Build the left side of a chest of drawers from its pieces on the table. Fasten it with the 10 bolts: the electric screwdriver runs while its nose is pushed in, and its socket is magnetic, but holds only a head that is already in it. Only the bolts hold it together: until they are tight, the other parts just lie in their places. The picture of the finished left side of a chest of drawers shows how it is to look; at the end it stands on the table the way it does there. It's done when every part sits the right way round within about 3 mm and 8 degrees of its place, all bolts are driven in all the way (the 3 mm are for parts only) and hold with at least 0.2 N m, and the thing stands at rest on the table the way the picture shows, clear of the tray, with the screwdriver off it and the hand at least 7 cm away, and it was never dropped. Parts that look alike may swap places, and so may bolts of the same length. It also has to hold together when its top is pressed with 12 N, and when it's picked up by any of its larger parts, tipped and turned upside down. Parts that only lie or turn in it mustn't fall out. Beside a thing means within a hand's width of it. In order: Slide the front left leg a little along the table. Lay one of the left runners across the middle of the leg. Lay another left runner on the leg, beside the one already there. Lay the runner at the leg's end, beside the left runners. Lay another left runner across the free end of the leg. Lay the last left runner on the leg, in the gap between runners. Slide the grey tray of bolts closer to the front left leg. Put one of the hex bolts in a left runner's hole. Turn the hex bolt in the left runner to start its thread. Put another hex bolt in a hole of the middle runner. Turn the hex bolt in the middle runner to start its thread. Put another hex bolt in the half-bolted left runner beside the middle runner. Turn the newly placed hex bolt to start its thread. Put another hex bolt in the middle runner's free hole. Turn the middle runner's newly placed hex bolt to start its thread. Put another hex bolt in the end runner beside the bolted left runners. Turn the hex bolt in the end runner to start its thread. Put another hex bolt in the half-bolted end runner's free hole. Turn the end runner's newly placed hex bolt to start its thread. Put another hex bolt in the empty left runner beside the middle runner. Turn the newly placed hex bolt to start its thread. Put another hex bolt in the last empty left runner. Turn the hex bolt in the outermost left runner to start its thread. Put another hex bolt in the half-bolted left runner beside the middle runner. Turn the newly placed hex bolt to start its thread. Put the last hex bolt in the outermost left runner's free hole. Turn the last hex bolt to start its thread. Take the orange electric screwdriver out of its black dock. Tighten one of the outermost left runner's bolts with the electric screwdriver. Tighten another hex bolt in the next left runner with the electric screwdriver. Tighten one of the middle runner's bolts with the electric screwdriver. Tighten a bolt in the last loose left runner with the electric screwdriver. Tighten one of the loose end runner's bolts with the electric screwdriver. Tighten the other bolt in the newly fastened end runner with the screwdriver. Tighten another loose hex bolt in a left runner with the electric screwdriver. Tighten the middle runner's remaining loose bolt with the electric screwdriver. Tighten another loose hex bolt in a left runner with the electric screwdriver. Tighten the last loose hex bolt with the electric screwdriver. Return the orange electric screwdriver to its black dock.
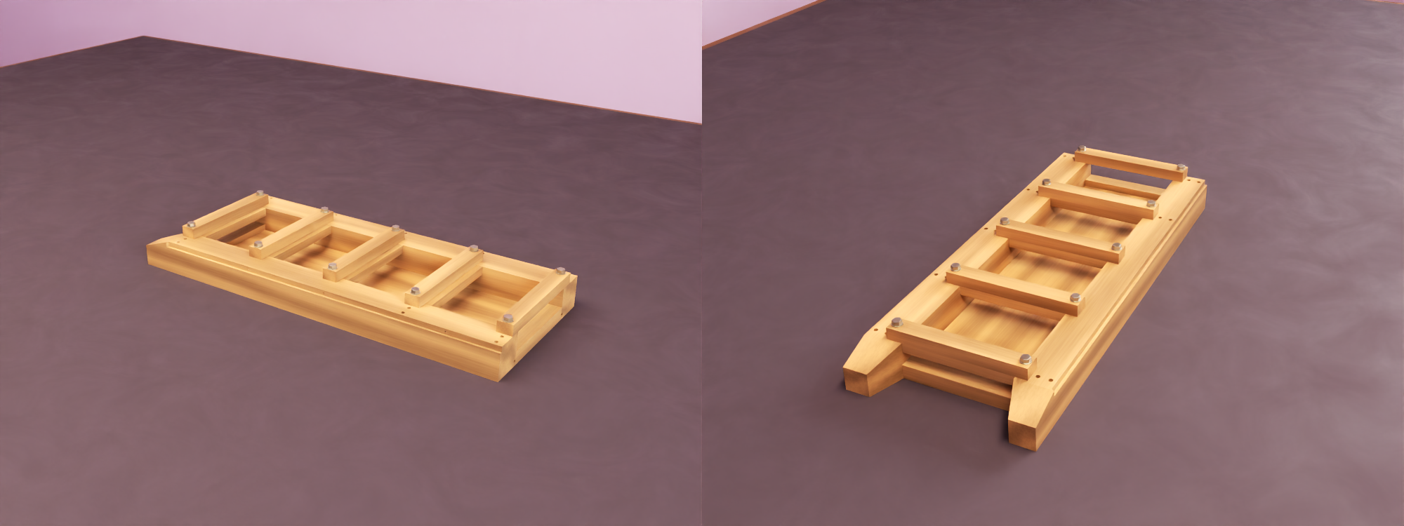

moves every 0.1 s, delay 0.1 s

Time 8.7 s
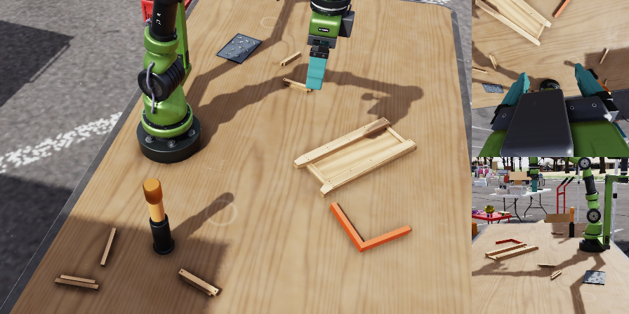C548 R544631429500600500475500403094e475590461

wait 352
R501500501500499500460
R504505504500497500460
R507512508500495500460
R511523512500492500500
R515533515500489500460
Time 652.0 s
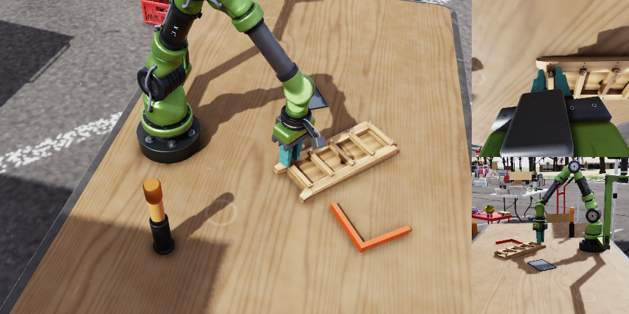C548 R539711441500600500575500566022e489595452

hold
R500500500500500500494
hold
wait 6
R500500500500500500494
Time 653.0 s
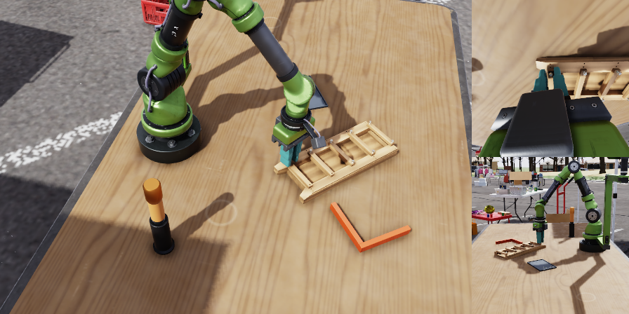C548 R539711441500600500575500566016e489595452

hold
R500500500500500500497
hold
R500500500500500500497
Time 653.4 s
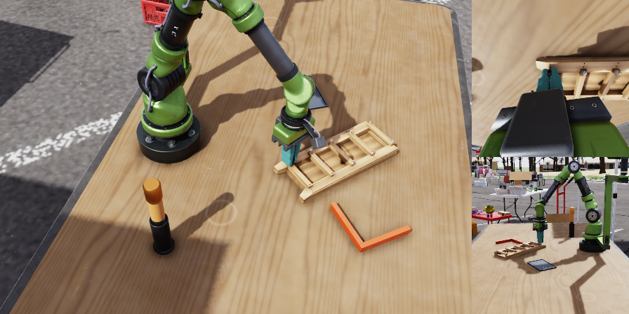C548 R539711441500600500575500566006e489595452

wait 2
R500501500500500500504
hold
R500502500
hold
R500502500500516500500
R500502500500538500500
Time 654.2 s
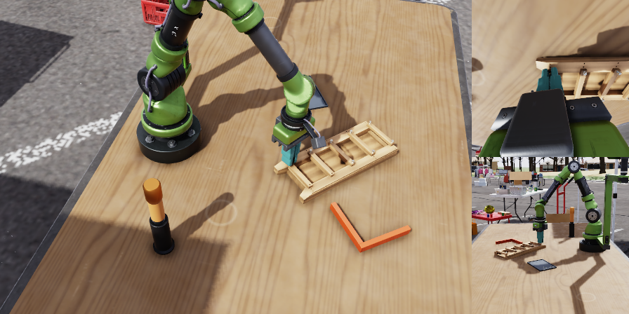C548 R539711441500600500581501559006e489595452

R500502501500550499500
R500502501500553499500
R500502500501554500500
R500503500501554500500
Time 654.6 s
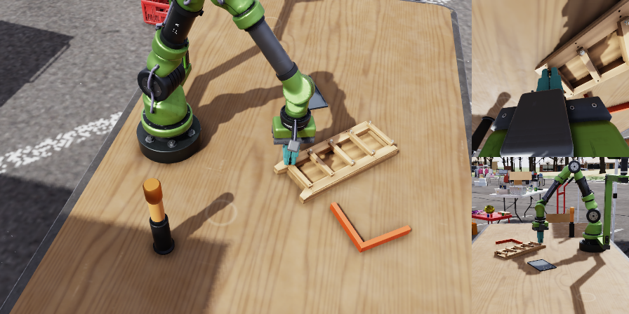C548 R540711441500600500599500486006e490595455

R500503500500554500500
R499503501500554500500
R499503501501554500500
R499503501501554500500
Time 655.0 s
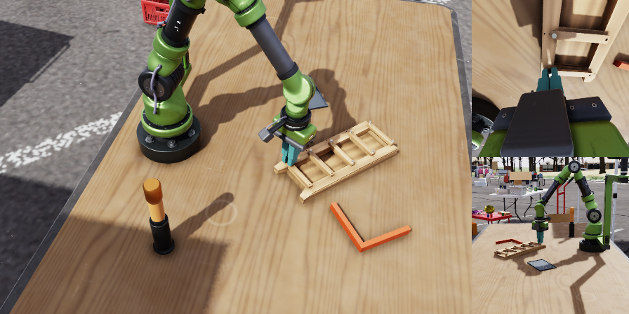C548 R540711441501600500559499419006e491595459

R499503501501554501500
R500502501501554500500
R500502501501554500500
R500503501500553500500
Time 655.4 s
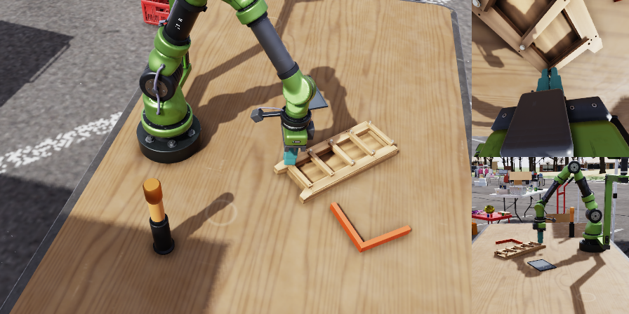C548 R540711441500600500482500402006e492595462

R500502501500553500500
R500502501501554500500
R500502501501554500500
R500502501500554500500
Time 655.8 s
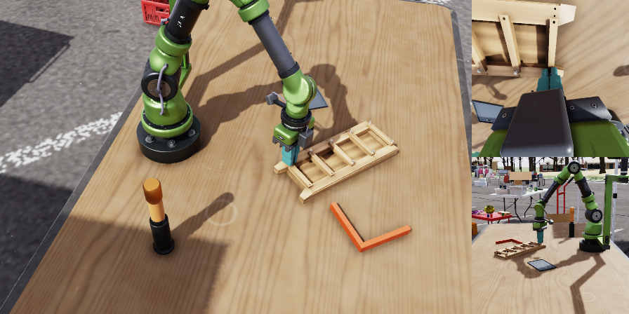C548 R540711441500600500417500444006e494595465

R500502501500554500500
R499502501501554500500
R499502501501554500500
R499502501500554500500
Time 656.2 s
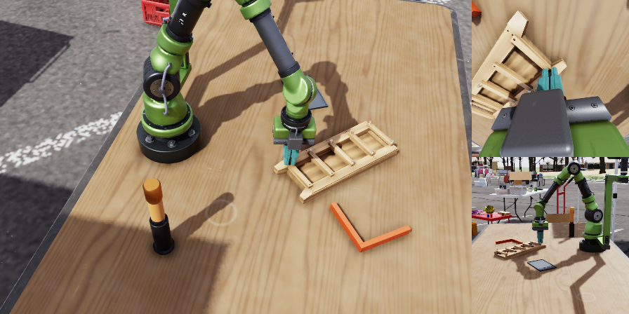C548 R540711441500600500402500521006e495596470

R499502501500554500500
R499502501500554500500
R500502501501554500500e507506517
R500501501501554500500
